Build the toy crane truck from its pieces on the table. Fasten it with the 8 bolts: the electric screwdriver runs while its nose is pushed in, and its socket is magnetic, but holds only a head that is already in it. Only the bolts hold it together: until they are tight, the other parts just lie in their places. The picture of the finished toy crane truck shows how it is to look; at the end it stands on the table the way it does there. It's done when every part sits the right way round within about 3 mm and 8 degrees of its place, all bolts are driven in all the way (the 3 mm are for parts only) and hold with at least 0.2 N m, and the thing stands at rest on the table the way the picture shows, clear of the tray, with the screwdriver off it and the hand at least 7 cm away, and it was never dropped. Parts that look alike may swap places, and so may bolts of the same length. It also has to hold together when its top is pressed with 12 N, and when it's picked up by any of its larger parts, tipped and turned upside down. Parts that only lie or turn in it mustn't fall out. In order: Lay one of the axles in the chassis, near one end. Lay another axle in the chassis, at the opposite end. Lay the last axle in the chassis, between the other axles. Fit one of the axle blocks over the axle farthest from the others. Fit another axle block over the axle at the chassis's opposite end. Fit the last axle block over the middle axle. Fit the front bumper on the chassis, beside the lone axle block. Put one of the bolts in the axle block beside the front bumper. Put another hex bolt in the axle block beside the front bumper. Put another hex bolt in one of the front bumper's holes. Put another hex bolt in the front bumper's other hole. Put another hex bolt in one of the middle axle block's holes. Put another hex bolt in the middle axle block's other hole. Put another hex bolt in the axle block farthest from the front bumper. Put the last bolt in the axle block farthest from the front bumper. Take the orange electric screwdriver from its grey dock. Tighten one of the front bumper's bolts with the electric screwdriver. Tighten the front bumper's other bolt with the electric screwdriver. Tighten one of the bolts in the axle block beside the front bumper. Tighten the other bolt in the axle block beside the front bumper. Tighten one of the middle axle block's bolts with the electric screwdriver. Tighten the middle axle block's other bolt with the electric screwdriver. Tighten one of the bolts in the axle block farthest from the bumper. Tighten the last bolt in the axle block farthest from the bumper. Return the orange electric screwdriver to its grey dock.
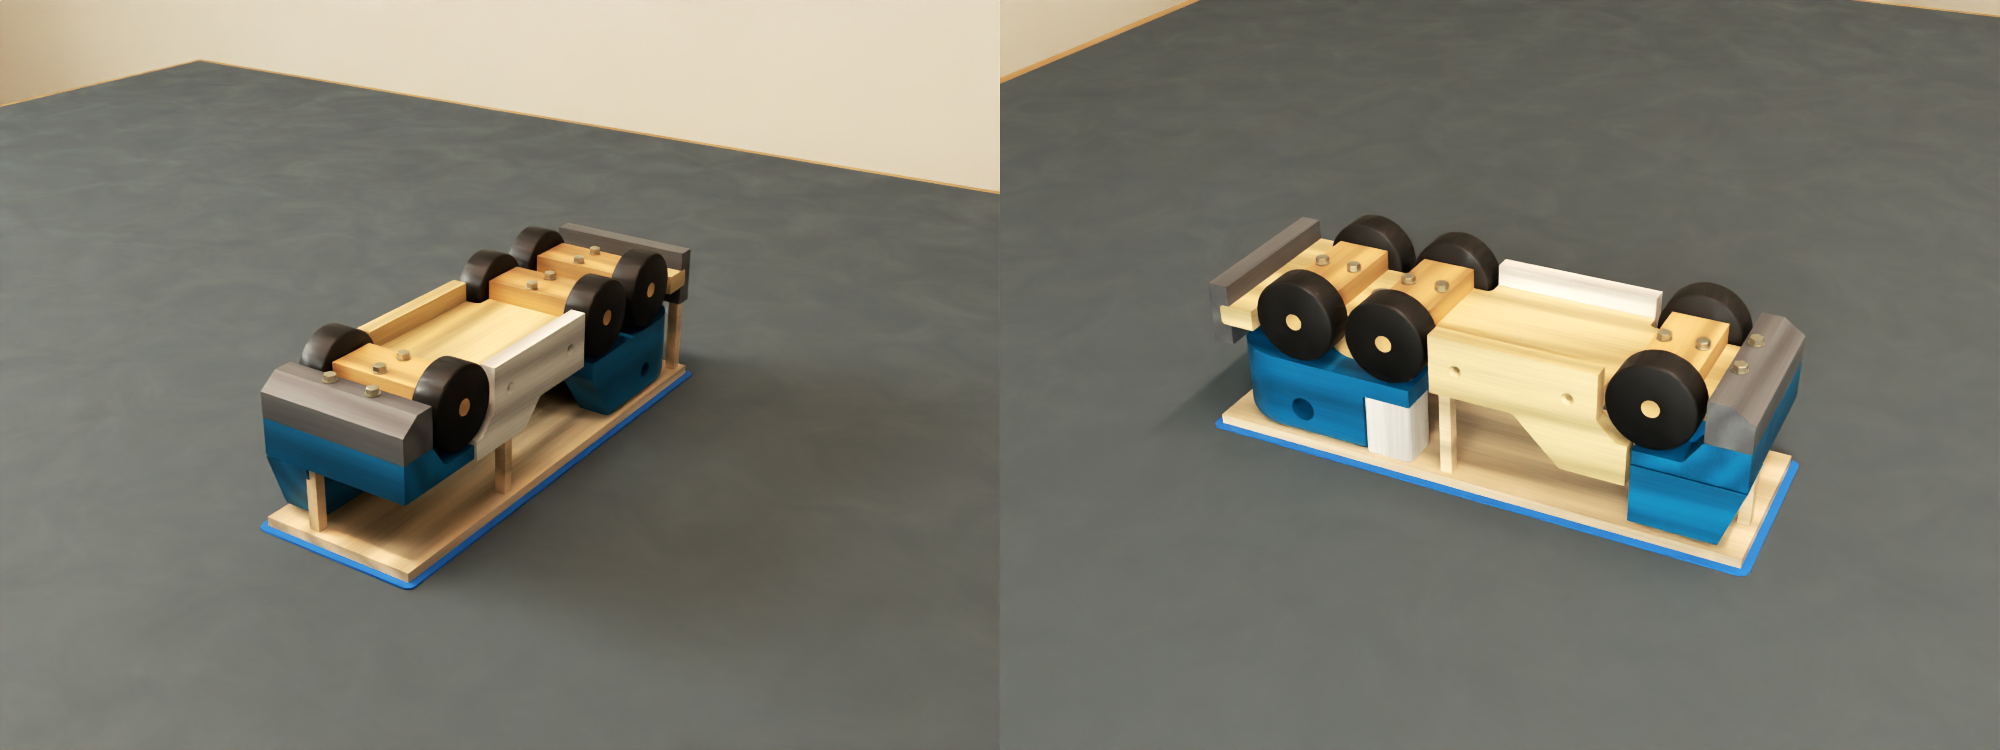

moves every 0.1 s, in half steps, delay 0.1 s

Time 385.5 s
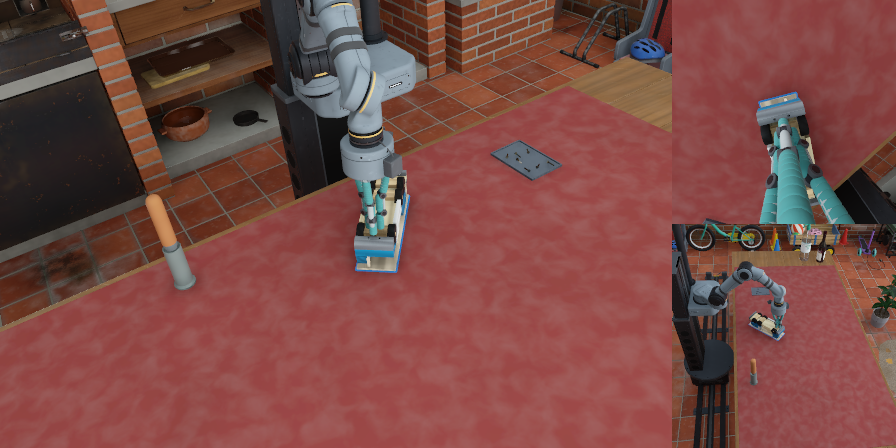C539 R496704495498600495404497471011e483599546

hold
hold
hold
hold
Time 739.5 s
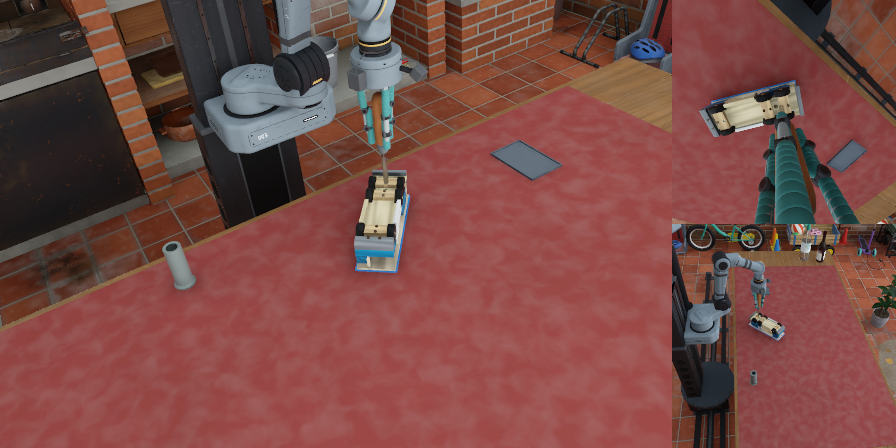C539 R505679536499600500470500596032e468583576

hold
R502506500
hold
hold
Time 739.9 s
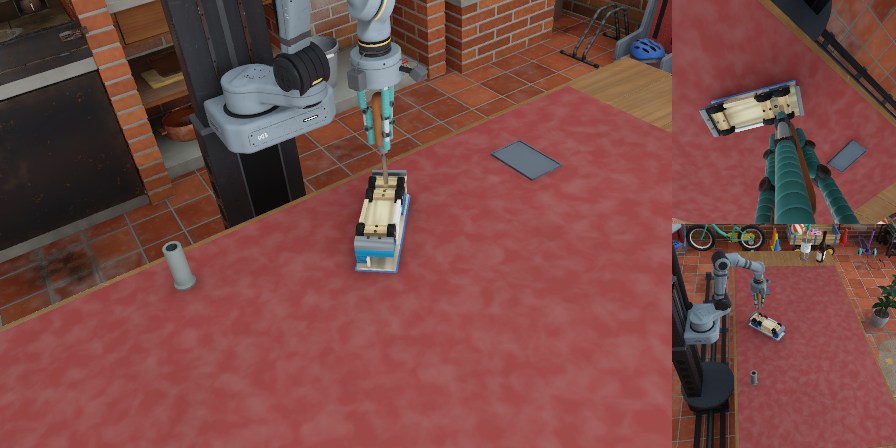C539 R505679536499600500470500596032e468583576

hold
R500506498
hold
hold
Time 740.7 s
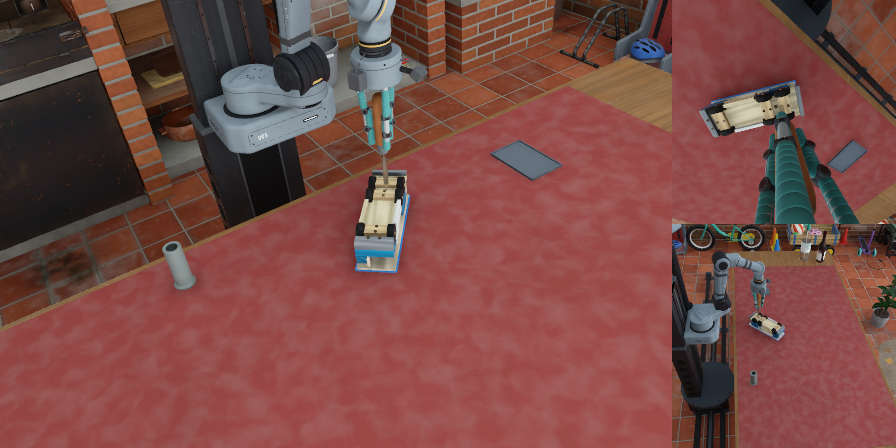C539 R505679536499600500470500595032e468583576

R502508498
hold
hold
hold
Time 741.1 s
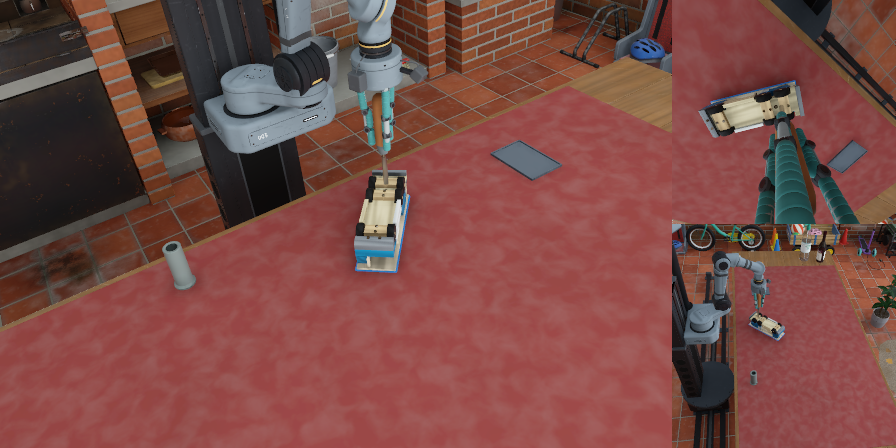C539 R505679536499600500470500595032e468583575

R500506500
hold
Re506502506
hold
R502496500
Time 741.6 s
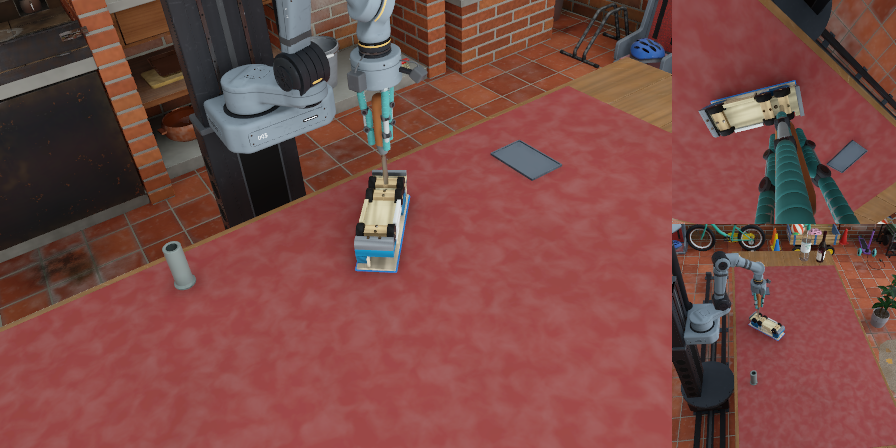C539 R505679536499600500470500595032e469583576

R502474498
R500456506
R494446524500500498500
R493462532
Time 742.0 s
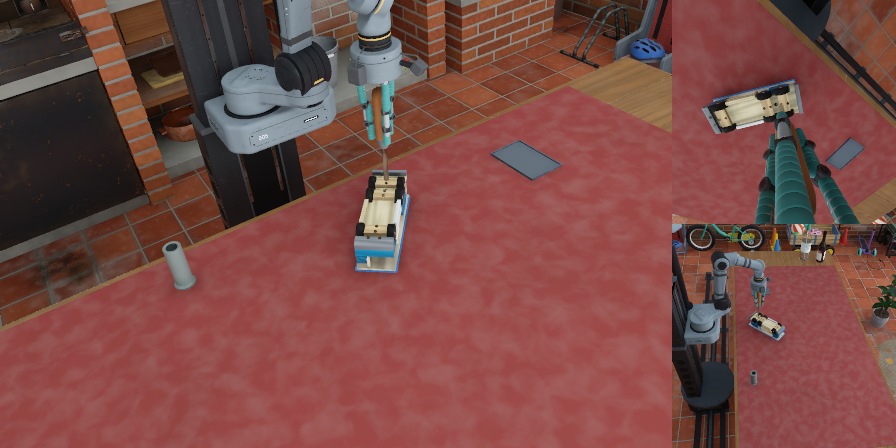C539 R505674536499600500470500595032e467583578

R494506522500500500500
R498532508
R500522500
R500504502
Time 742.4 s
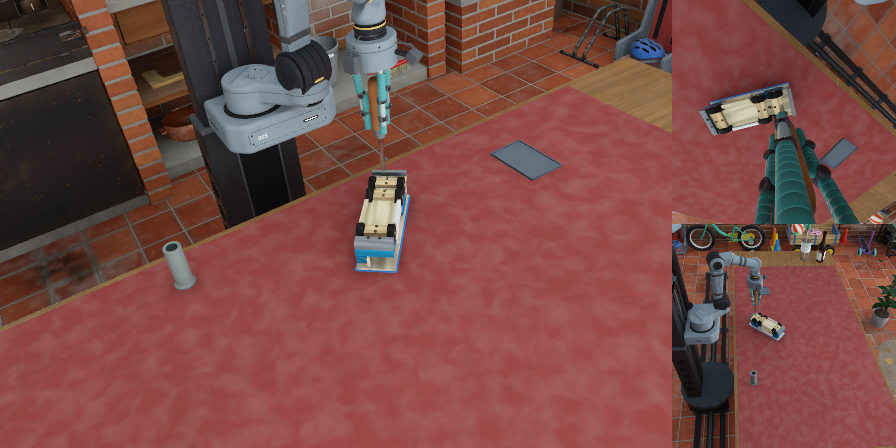C539 R504673541500600499470501595032e465583582

hold
hold
hold
hold
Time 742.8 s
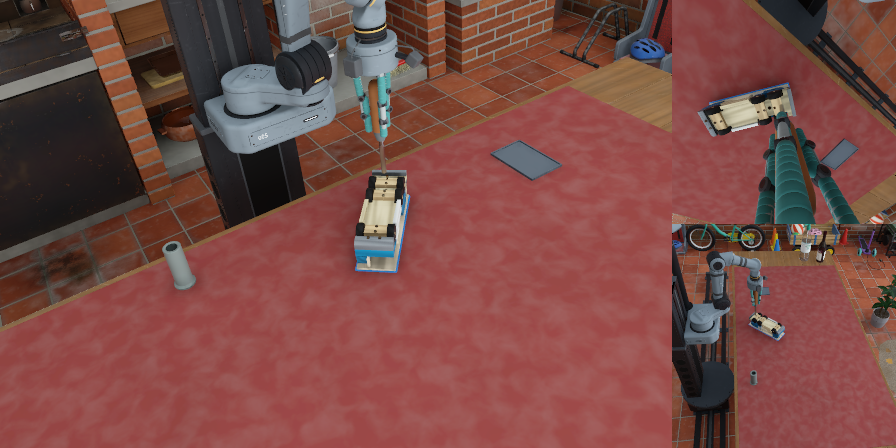C539 R504674541500600499470501596032e465583582

hold
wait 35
R502500498
R508504496
R508506496
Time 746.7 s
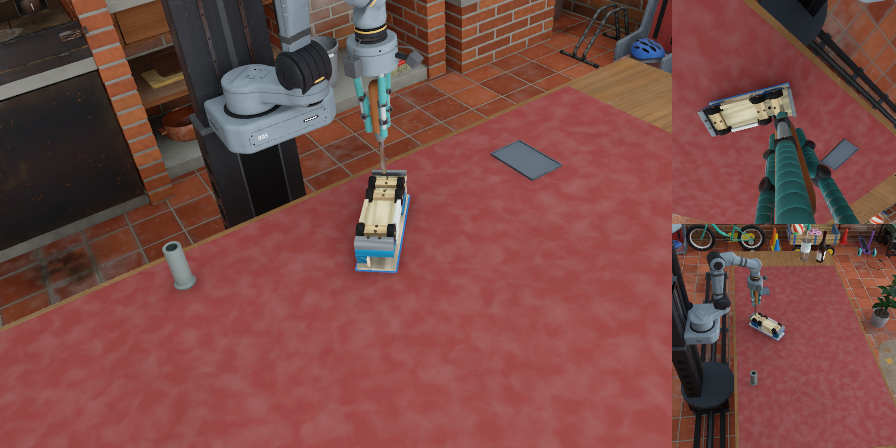C539 R504674541500600499470500596032e465583582

R506504498
R502504500
R500504500
R500504500
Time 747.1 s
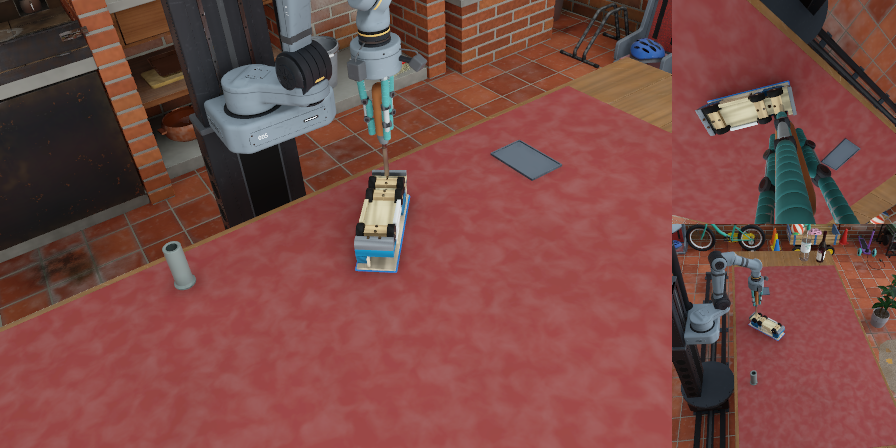C539 R506676541500600500470500595032e466583581

R500504500
hold
hold
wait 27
R500506498
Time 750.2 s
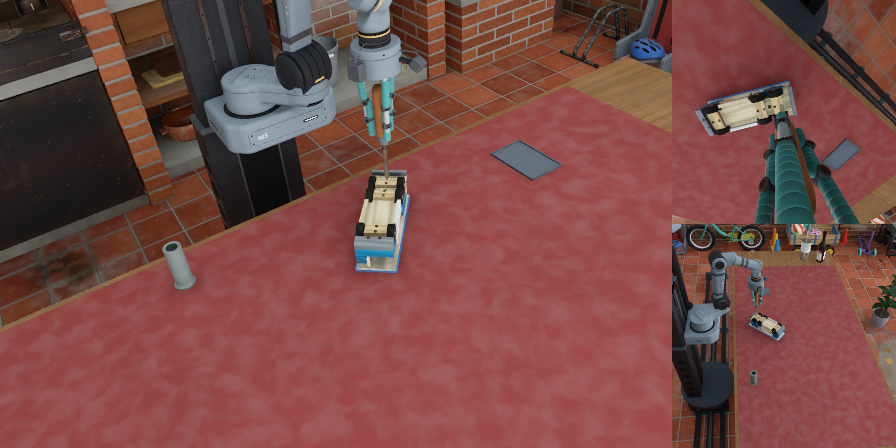C539 R506676541500600499470501596032e467583581

hold
R500506498
R500508500
R500506500
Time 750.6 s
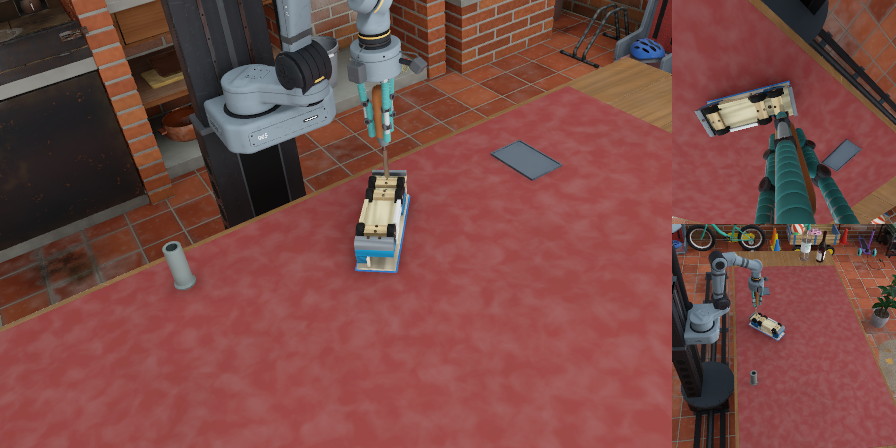C539 R506677540500600500470500596032e467583580

hold
R500504498
R500506498
hold
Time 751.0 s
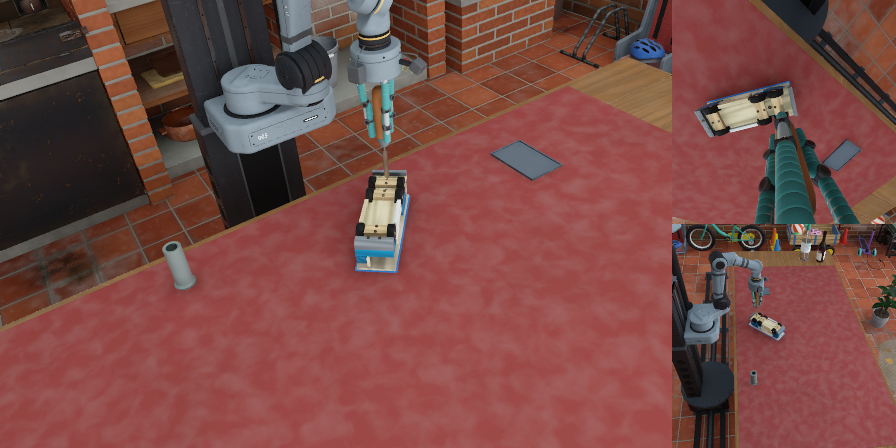C539 R505677540500600500470500596032e467583580

hold
R502506500
hold
R502504502
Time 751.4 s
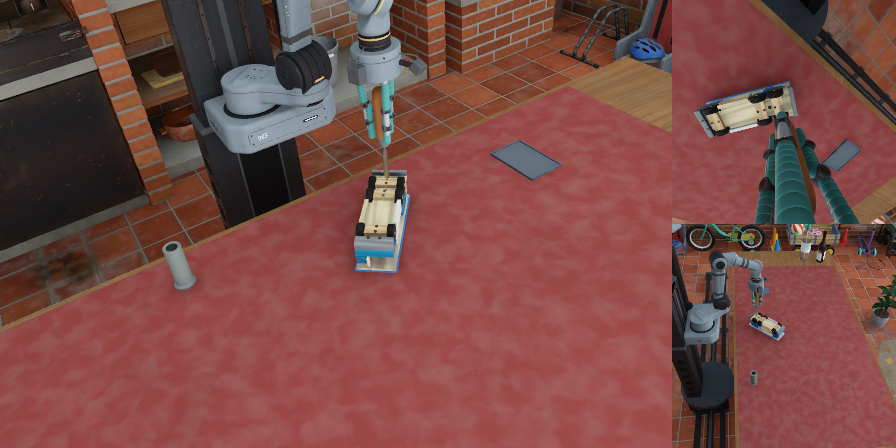C539 R506678540500600500470500596032e467583580

R500506502
hold
R498504500
hold
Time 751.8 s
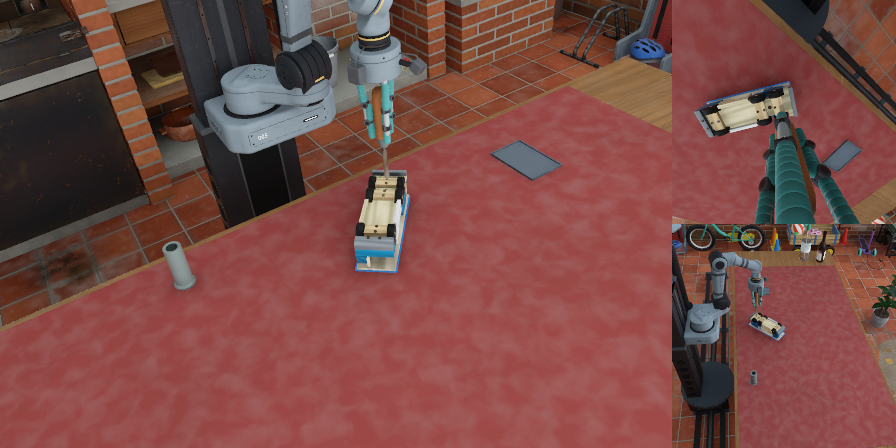C539 R505678541500600499470501595032e467583580

R498506498
R500506498
R500506498
R502506498
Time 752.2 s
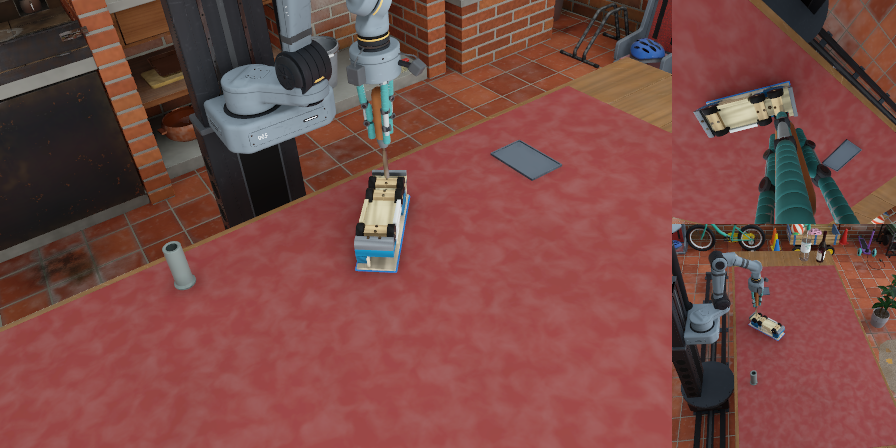C539 R505678540500600500470500596032e467583580

R502506500
hold
hold
R500506500
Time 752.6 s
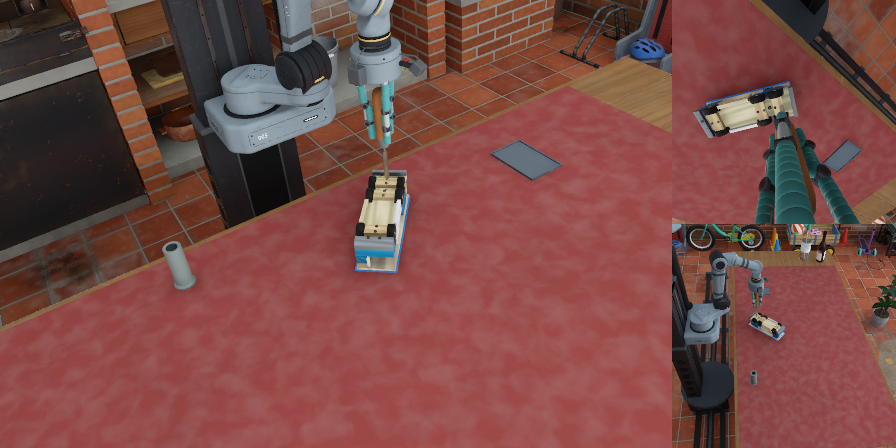C539 R505678540500600500470500596032e467583580

hold
hold
hold
hold
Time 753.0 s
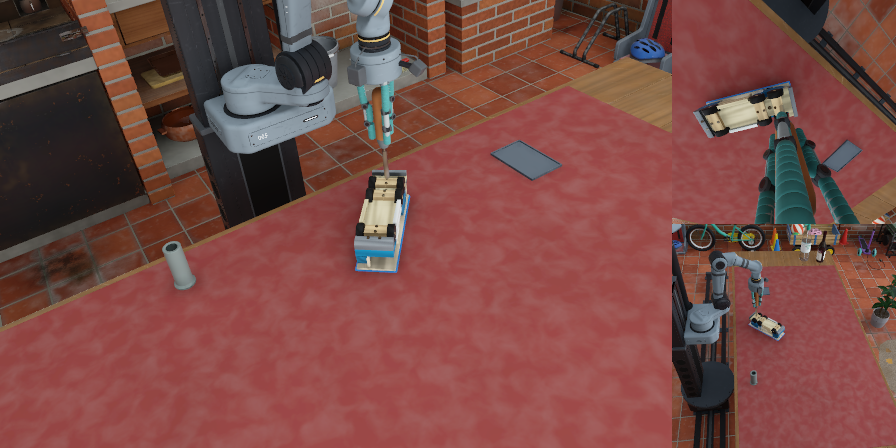C539 R505678540500600499470500596032e467583580

R500506500
hold
hold
hold
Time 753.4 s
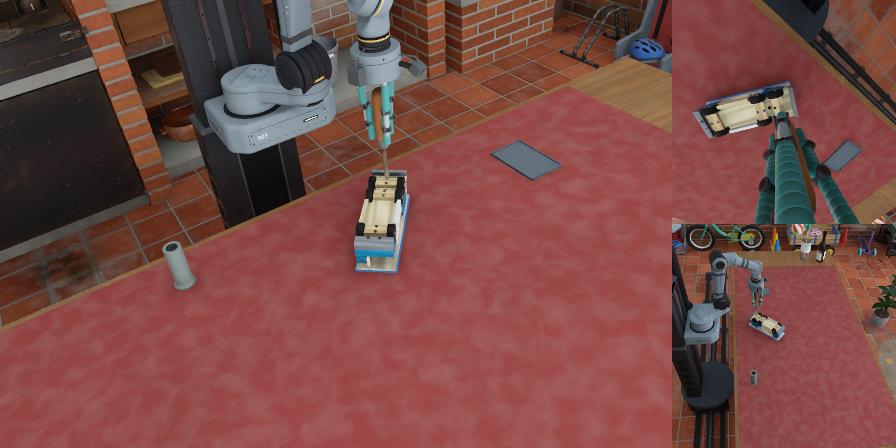C539 R505678540500600499470501596032e467583580

R500506500
hold
hold
R500506500
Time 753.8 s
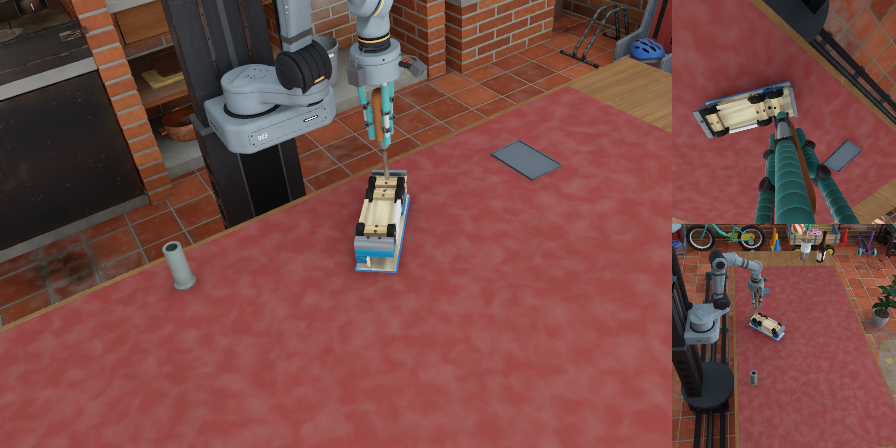C539 R505678540500600499470501596032e467583580

hold
hold
R500506500
hold
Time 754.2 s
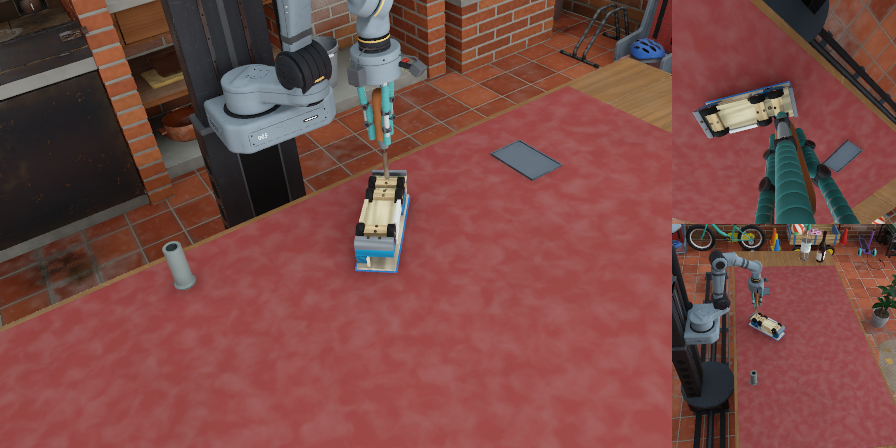C539 R505679540500600499470501596032e467583580

hold
R500506500
hold
hold
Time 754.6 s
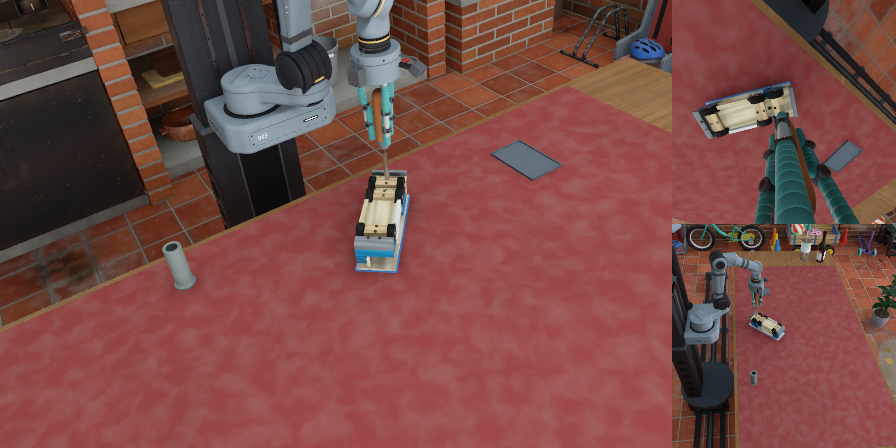C539 R505679540500600499470501596032e467583580

R500506500
hold
R500506500
hold
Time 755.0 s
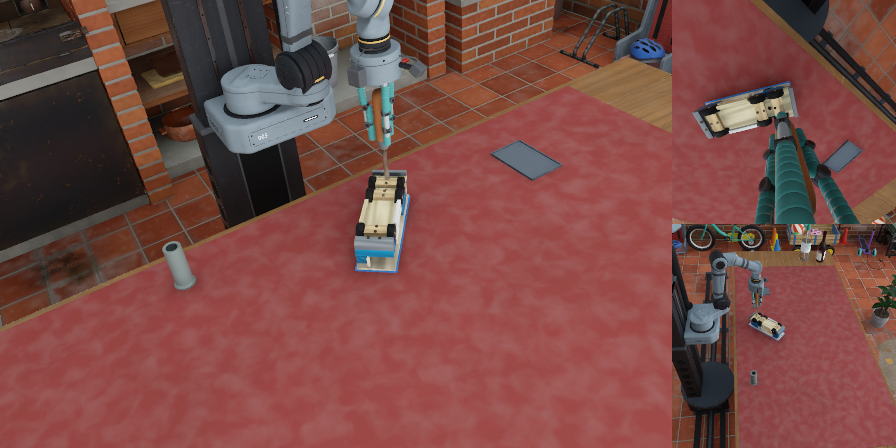C539 R505679540500600499470501596032e467583580

hold
R500506500
hold
R500506498
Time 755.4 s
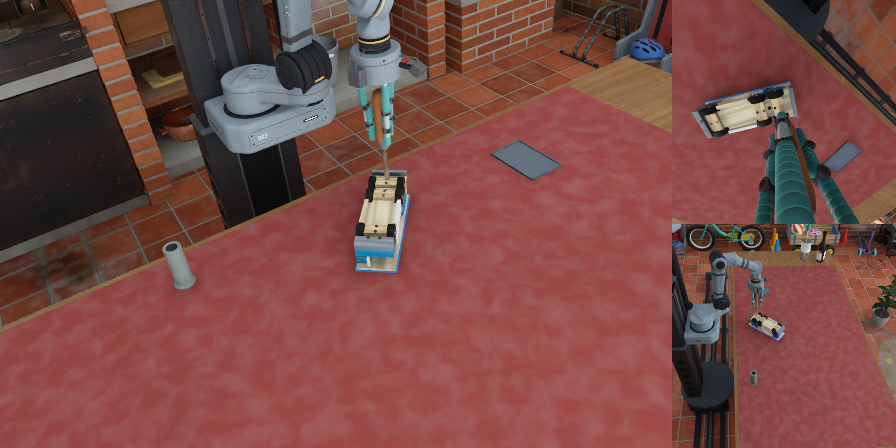C539 R505679540500600499469501595032e467583580

hold
hold
R500506500
hold
hold
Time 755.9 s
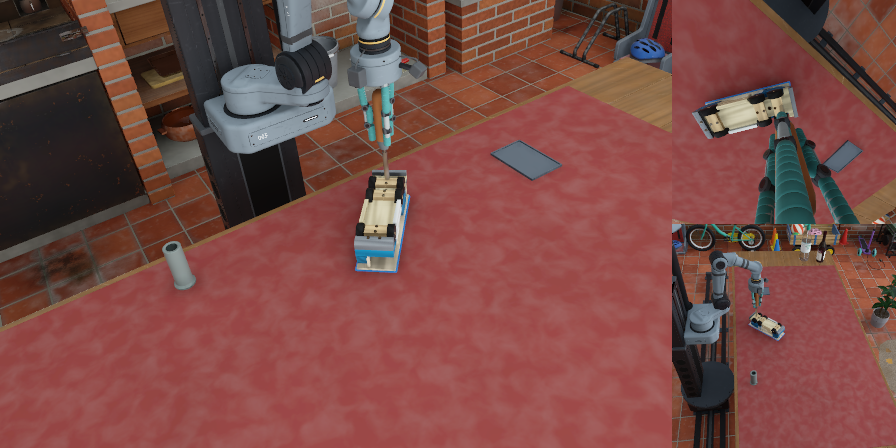C539 R505679540500600500470500596032e468583580

hold
hold
hold
hold
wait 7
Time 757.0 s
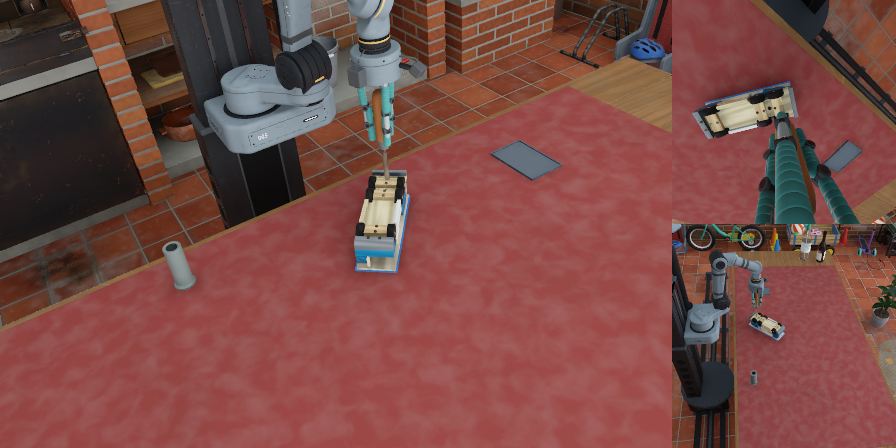C539 R505679540500600499470501596032e468583580

hold
hold
hold
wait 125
R500494498
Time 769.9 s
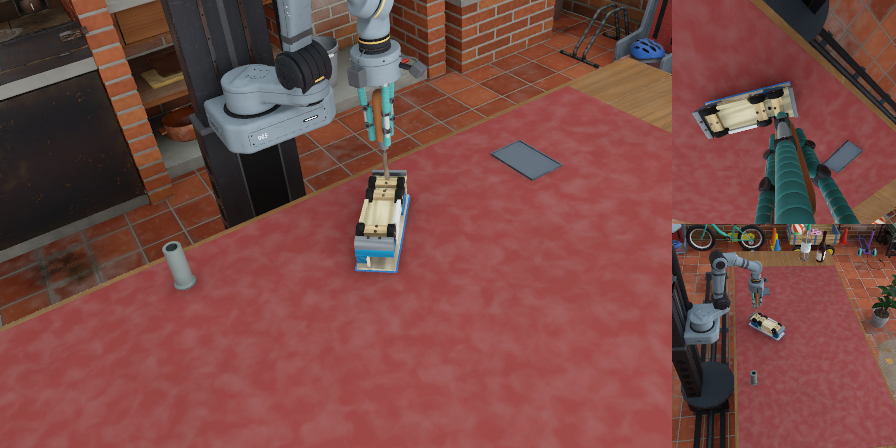C539 R505679540500600499470501596032e468583580

R496472498
R484458484500504500500
R463452465500512500500
R447458445500518500500
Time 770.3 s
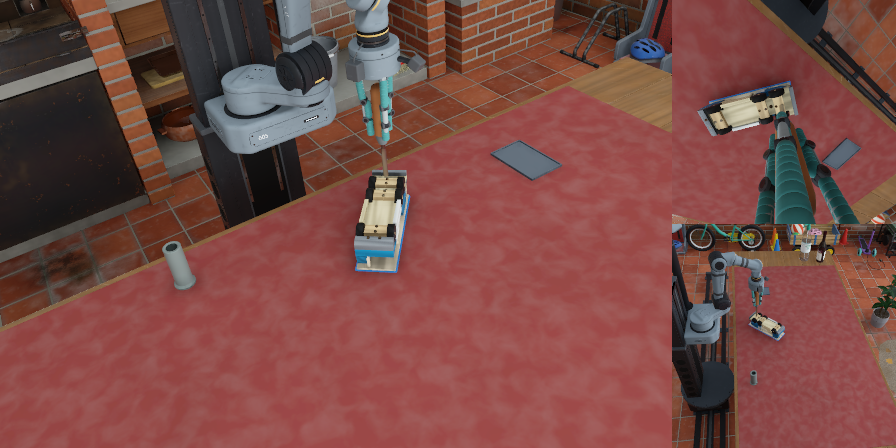C539 R504674539500600499471501596032e465583581

R437462435500520500500
R435464435500520500500
R435464433500520502500
R433466431500522502500
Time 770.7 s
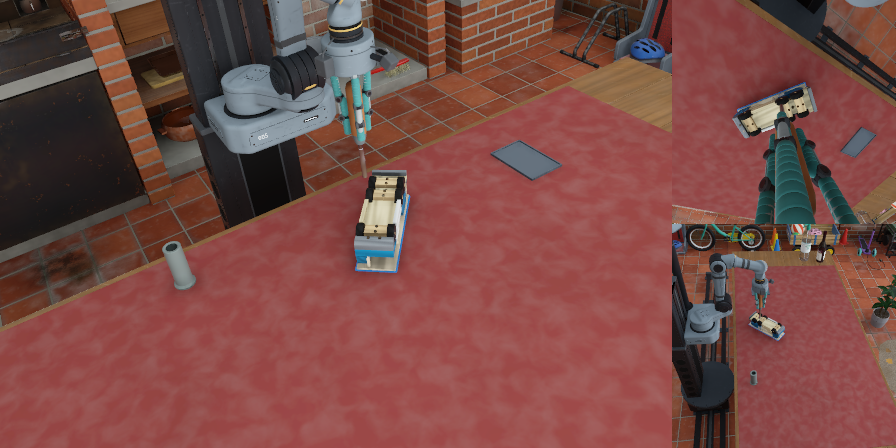C539 R491665526501600500486500599032e461583576

R431468429500522502500
R429470433500522500500
R427472437498522500500
R423476441498522502500
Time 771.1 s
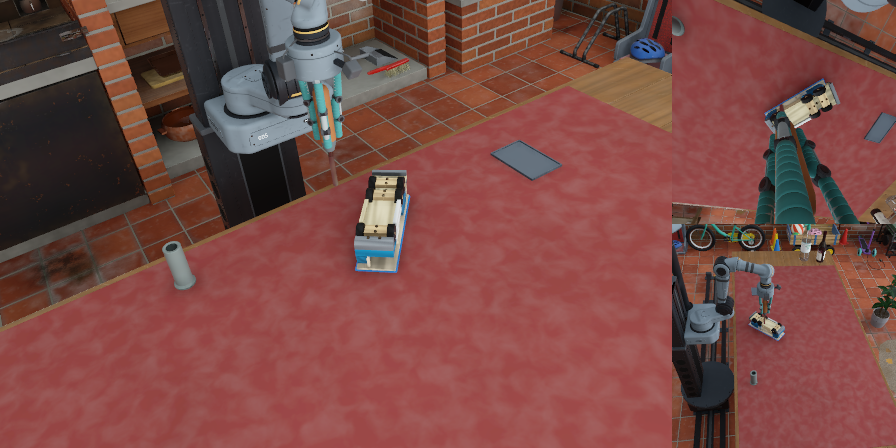C539 R476658511500600500502500600032e457583567

R417482448500522502500
R411488454500524500500
R405492460498524500500
R403494468498524502500
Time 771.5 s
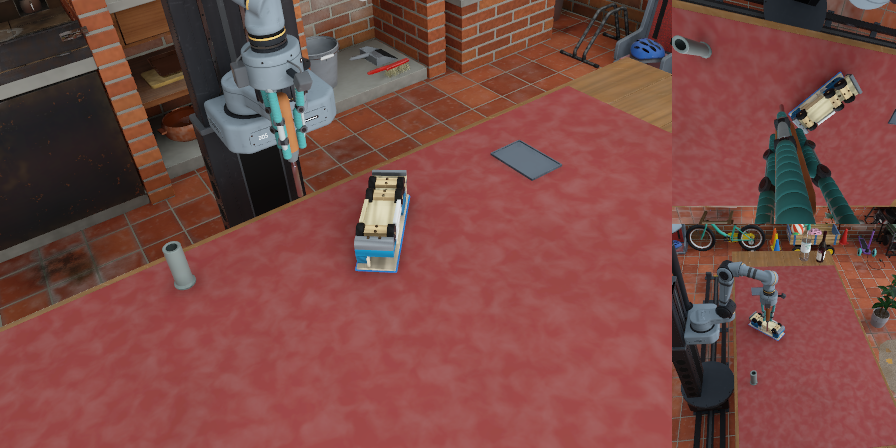C539 R458654499500600500520500598032e452583558

R404500476500524502500
R404508482500524502500
R404514488498524500500
R402518496498522502500
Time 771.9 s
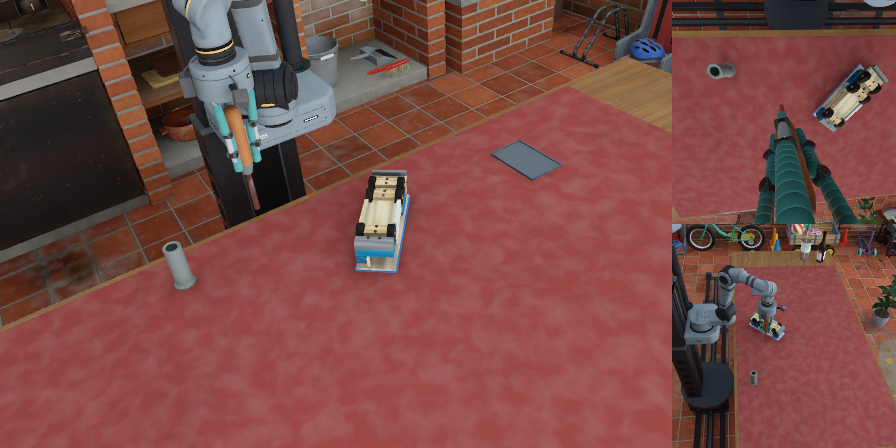C539 R436655493500600500537500593032e444584551

R402522502500522502500
R404524504500522502500
R406524504500520502500
R408524504500520500500
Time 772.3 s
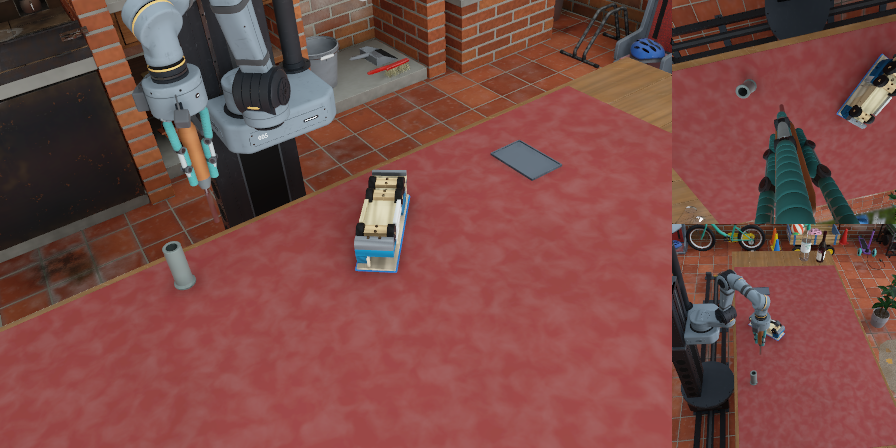C539 R415660493499600500553500585032e436584548

R406524502500520500500
R416520502498518502500
R436514503498514502500
R462506505500510502500
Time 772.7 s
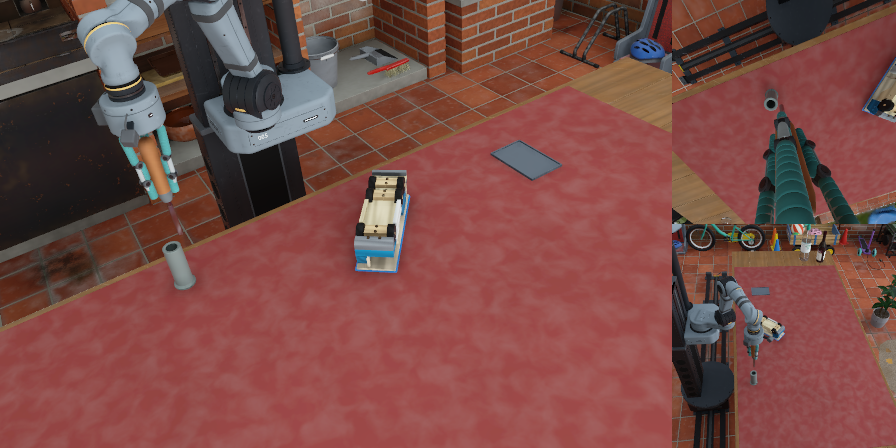C539 R395666493500600500565500576032e426585543

R484500502500504502500
hold
hold
R502498500
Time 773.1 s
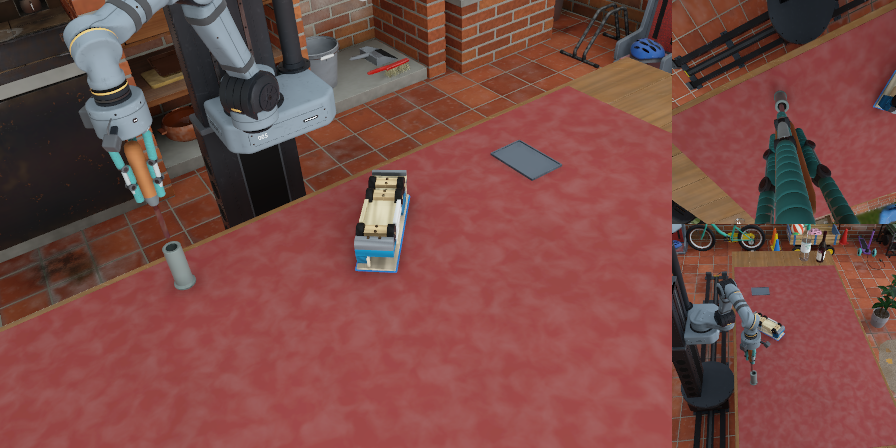C539 R389667494499600500568501573032e423586542

hold
hold
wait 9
R502508496
R502522492
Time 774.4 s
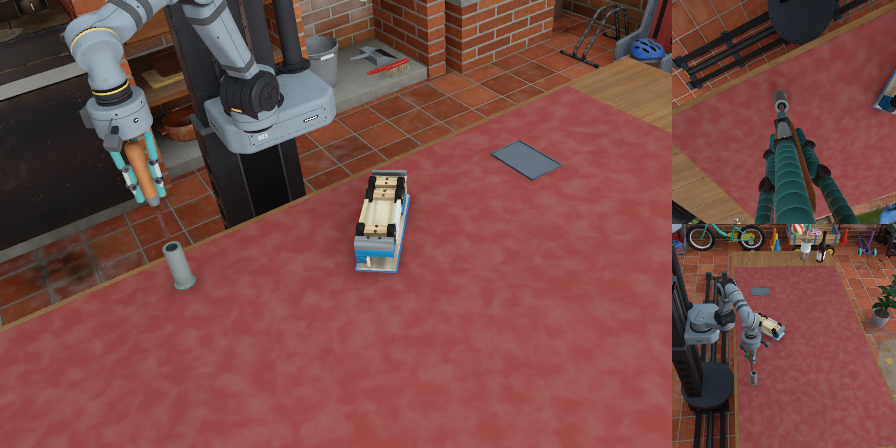C539 R390667494499600500568501573032e423586542

R502530492
R502528494
R500534498
R498544502
